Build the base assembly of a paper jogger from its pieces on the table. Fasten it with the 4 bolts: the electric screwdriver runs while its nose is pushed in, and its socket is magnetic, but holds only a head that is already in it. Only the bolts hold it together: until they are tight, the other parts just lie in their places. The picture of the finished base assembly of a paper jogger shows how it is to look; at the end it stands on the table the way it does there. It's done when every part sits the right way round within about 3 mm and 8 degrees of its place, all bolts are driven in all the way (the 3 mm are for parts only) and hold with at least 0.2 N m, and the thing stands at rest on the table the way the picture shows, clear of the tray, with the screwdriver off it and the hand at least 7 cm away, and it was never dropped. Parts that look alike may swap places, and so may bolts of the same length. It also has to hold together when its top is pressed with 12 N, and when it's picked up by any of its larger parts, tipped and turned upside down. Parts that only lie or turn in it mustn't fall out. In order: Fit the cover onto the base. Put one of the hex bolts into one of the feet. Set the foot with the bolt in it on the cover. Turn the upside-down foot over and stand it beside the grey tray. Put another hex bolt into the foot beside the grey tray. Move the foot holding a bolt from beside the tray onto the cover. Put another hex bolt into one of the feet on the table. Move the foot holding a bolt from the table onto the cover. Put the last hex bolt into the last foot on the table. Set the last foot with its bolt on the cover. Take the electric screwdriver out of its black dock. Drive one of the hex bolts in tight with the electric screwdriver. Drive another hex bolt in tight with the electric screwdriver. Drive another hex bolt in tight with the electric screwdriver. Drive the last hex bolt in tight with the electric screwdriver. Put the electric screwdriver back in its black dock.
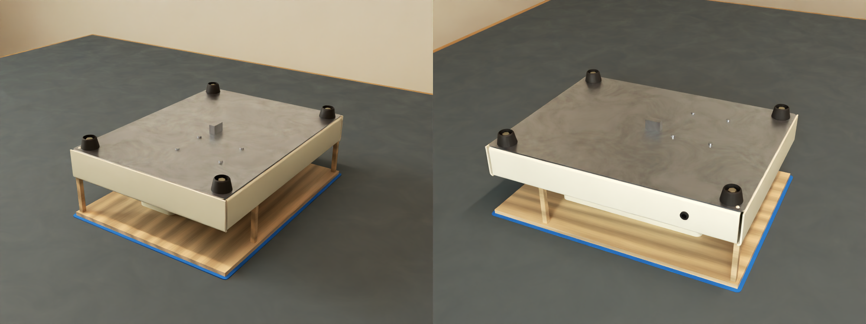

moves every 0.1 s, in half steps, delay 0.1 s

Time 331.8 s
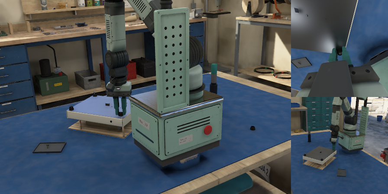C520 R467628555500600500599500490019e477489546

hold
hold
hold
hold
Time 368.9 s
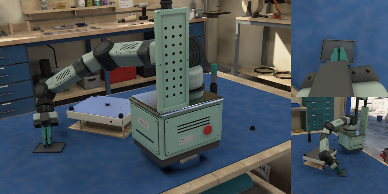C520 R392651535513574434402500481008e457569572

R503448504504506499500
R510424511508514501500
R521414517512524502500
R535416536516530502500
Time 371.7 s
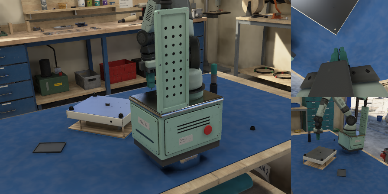C520 R500616601503600502467499594008e523486567

R614500492503530481500
R615500486502532482500
R612498480500532482500
R607498471500530482500
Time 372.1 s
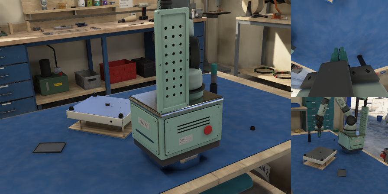C520 R528615600517598502494499600008e525484564

R608500465500532482500
R606502463498532482500e515506508
R608508461496532482500
R607512455496532482500
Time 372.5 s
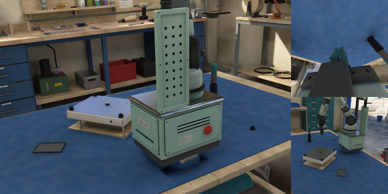C520 R550615594529596496517499599008e528484565

R602514448496530482500
R597518442494530483500
R597522440494532483500
R595530439492532483500
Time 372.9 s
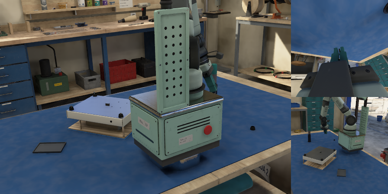C520 R573619583538591485539499592008e531489570

R590538437492532485500
R581546442490532485500
R572552450490530485500
R555564458490528487500
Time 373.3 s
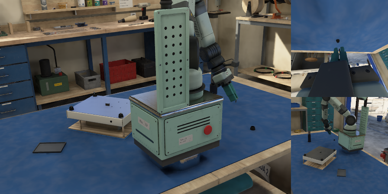C520 R592626570543585469560499580008e538500581

R538568469490526489500
R523566479491522491500
R510554486493516495500
R503534494495510497500
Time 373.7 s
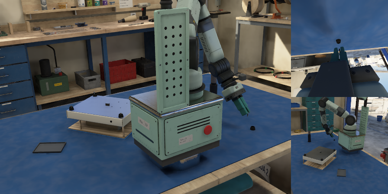C520 R601640563542579455574499567008e545519591

hold
R498502502
hold
hold
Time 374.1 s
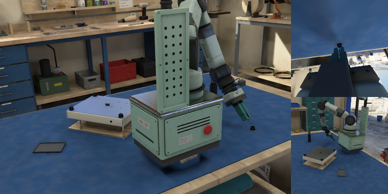C520 R602644562541577452577499564008e547524593

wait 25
R504502497
R505506493
R507506493
R507504493
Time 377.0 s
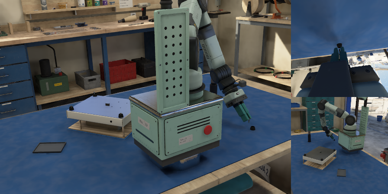C520 R602645561541577451577499564008e547524594

R507504493
R505504491
R505504491
R505506491
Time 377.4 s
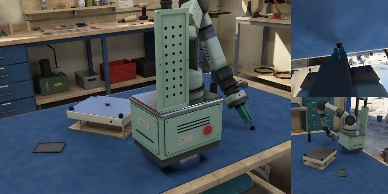C520 R604646560541577452577499564008e548526594

R507506491
R507504491
R505506493
R501508496
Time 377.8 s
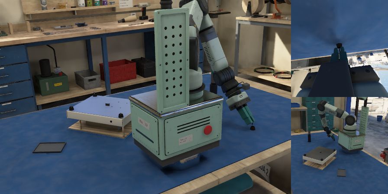C520 R605647558541577452577499564008e548527594

R500510500
R500510502
R500510500
R500508500
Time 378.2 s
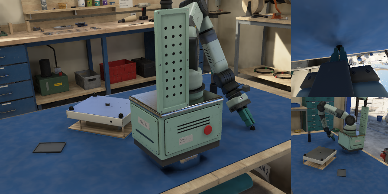C520 R605649558541577452577499564008e549529595

R500506500
R500500500
hold
hold
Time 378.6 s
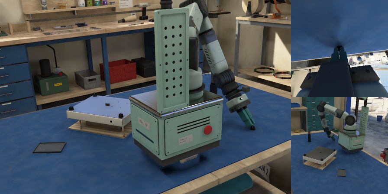C520 R605650558541577451577499564008e548530595

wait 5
R498500502
hold
R498502502
R498502500
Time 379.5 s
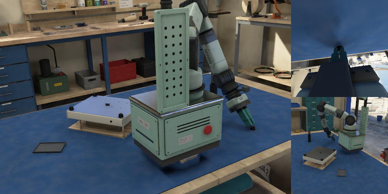C520 R605650558541577451577499564008e548530595

R498502498
R499502496
hold
R503502495
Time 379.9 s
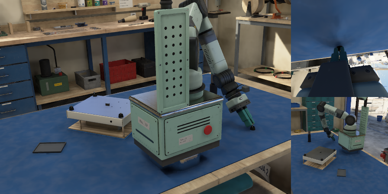C520 R605650558542577452577499564008e548530595

R504502497
R504500501
R503500504
R499502504
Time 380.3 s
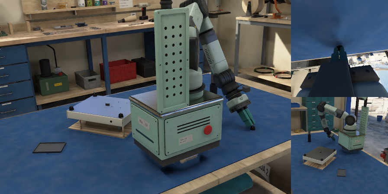C520 R605650558541577451577499564008e549530595

R496502503
R496502501
hold
R498502498
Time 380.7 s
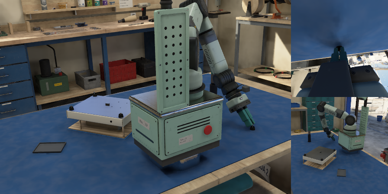C520 R605650558542577451577499564008e548530595

R497500496
R499502496
hold
R500500500
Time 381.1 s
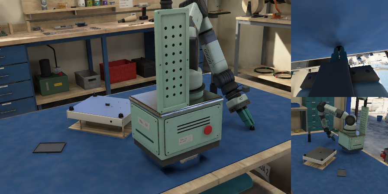C520 R605650558541577452577499564008e548530595

hold
hold
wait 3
Re492502503
hold
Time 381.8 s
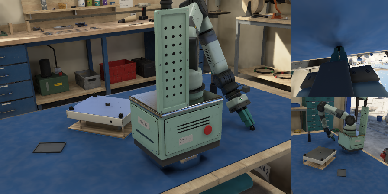C520 R605650558541577452577499564008e548530595

hold
hold
R500502500
hold
hold
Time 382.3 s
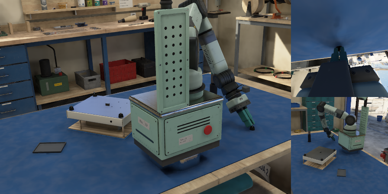C520 R605650558541577452577499564008e548531596

hold
R500502500
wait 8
R500500500502500500524
hold
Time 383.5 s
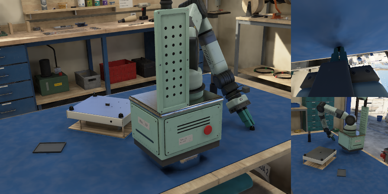C520 R605650558541577452577499564008e548531596

hold
hold
hold
hold
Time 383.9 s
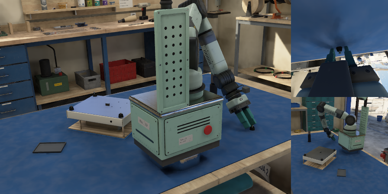C520 R605650558541577452577498564032e547531596

R500500500500500502500
R502502500505500505500
R502504500512500511500
R500504498518500516500
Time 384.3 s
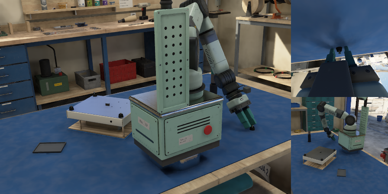C520 R605651558539580454577499564032e549530595

R498504500523500519500
R500502498525500521500
R500502498525500521500
R500504498525500523500
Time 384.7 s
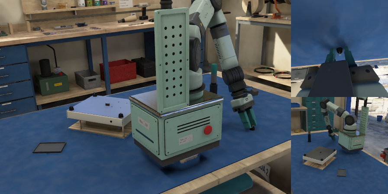C520 R605651557527591468577499564032e560523588

R500504500527500522500
R500504500527500522500
R500504500525500521500
R500504500523500519500
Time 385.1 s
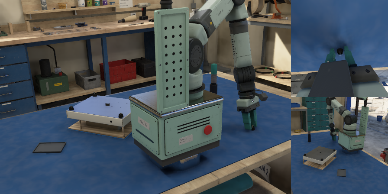C520 R605652557512598486577500564032e579515572

R500502502518500516500
R500500500514500512500
R500500500511500509500
hold
